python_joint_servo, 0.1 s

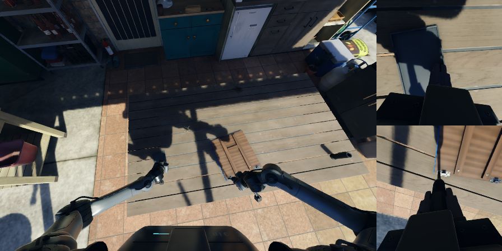R joints -2 65 -50 124 -58 -48 82, 187 -292 189, 0 0 -100, 63 -78 0, 29. L joints 3 36 -71 85 13 -42 62, 299 181 20, 42 -4 -91, -8 -100 0, 2. Torso joints 735. Base. Head 0 69. Camera 216 0 1002, 36 0 -93, 0 -100 0
right.servo_j([-0.027, 1.138, -0.867, 2.162, -1.012, -0.836, 1.427])
right.gripper.move(0.029)
left.servo_j([0.060, 0.620, -1.243, 1.476, 0.220, -0.735, 1.076])
left.gripper.move(0.002)
torso.move(0.735)
base.move(0.000, 0.000, 0.000)
head.move(0.001, 1.200)

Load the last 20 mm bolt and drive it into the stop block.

right.servo_j([-0.030, 1.132, -0.869, 2.146, -0.997, -0.836, 1.408])
right.gripper.move(0.000)
left.servo_j([0.060, 0.618, -1.244, 1.471, 0.220, -0.731, 1.076])
left.gripper.move(0.000)
